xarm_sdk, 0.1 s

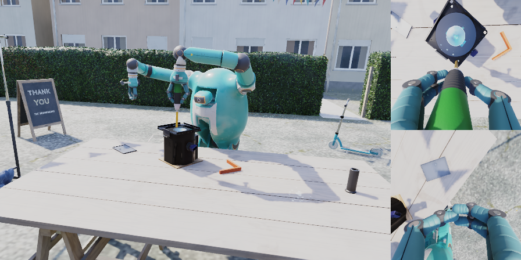R 393 -389 299, 0 0 -100, -35 -94 0, 0, tips 0 -4 128, 12 3 129, -12 4 130. L 501 117 370, 2 -5 -100, -44 89 -5, 26, tips 0 22 144, 12 -22 146, -12 -21 146. Base. Camera 1506 1073 587, -74 -62 -26, -64 76 3
right.set_servo_cartesian([393.4, -389.5, 298.6, 179.9, 0.1, -20.7])
right.set_gripper_position(0)
right.move_thumb(0.0, -3.8, 128.1)
right.move_index(11.5, 2.7, 129.2)
right.move_middle(-11.5, 3.6, 130.0)
left.set_servo_cartesian([501.3, 117.2, 369.9, -176.9, 0.0, -153.6])
left.set_gripper_position(175)
left.move_thumb(0.0, 21.6, 144.4)
left.move_index(11.5, -22.0, 145.8)
left.move_middle(-11.5, -20.8, 145.9)
base.move(0.0, 0.0, 0.0)

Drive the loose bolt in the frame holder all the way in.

right.set_servo_cartesian([393.2, -389.9, 298.5, 179.9, 0.1, -20.7])
right.move_thumb(0.0, -2.1, 126.2)
right.move_index(11.5, 1.2, 128.3)
right.move_middle(-11.5, 1.4, 128.6)
left.set_servo_cartesian([502.1, 118.3, 358.8, -177.2, 0.2, -153.6])
left.set_gripper_position(77)
left.move_thumb(0.0, 1.7, 135.8)
left.move_index(11.5, -5.4, 140.5)
left.move_middle(-11.5, -6.0, 140.2)
base.move(-0.1, 0.2, 0.0)
